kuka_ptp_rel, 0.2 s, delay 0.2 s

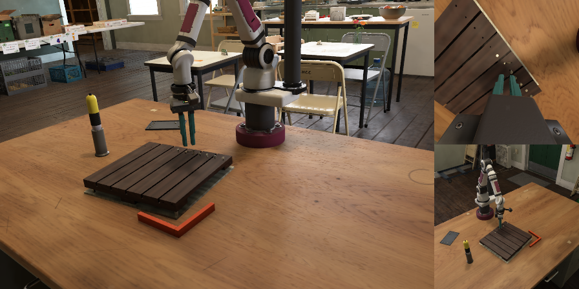R joints 8 22 126 -13 38 110, 304 -53 91, -2 -3 -100, -81 59 0, 12. Camera 1049 673 506, -71 -59 -38, -62 78 -7

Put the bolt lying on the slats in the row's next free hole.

PTP_REL {A1 2.86, A2 0.13, A3 -0.17, A4 5.97, A5 0.72, A6 -15.66}
